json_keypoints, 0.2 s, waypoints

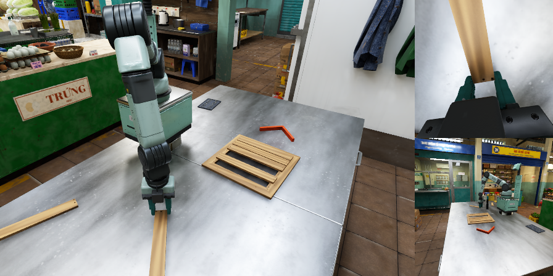R 300 -334 28, -1 2 -100, -79 -62 0, 39. Camera 711 -725 649, -45 72 -53, 84 54 2
{"arm": {"points": [301.0, -336.1, 148.2, 322.8, -316.1, 28.3, 276.8, -352.3, 28.2]}}

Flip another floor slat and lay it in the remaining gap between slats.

{"arm": {"points": [311.5, -327.8, 180.0, 328.7, -304.5, 60.4, 286.4, -338.4, 60.0]}}
